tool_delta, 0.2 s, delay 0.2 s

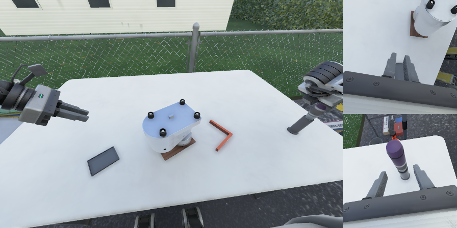R 601 297 358, 72 67 18, 24 0 -97, 60. L -294 274 266, 58 76 29, 45 0 -89, 18. Base. Head -7 45. Camera 500, 0 71 71, 100 0 0

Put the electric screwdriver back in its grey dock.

done
